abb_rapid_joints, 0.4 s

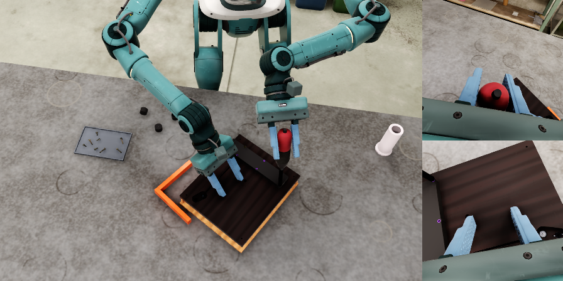R joints 76 35 -85 74 -100 45 0, 651 -137 826, 49 39 -78, 63 -78 0, 56. L joints 89 6 -84 72 -150 73 69, 678 -20 1005, 87 2 -50, -2 -100 -7, 34. Torso joints 310. Base. Camera 1154 -240 1830, -54 6 -84, 10 100 0
T_ROB_R: MoveAbsJ [76.0,35.0,-85.0,73.7,-100.2,45.2,0.0], vmax, fine, tool0;
T_ROB_R: g_MoveTo 55.8;
T_ROB_L: MoveAbsJ [88.8,5.7,-83.7,72.3,-149.9,73.1,68.5], vmax, fine, tool0;
T_ROB_L: g_MoveTo 33.5;
Set_torso [309.8];
Set_base [0.0,0.0,0.0];

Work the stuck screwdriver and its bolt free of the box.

T_ROB_R: MoveAbsJ [75.1,34.0,-85.8,71.9,-99.9,45.4,-1.1], vmax, fine, tool0;
T_ROB_R: g_MoveTo 56.1;
T_ROB_L: MoveAbsJ [89.0,4.0,-83.3,69.5,-148.5,72.9,67.4], vmax, fine, tool0;
T_ROB_L: g_MoveTo 9.6;
Set_torso [308.9];
Set_base [0.0,-0.1,0.0];
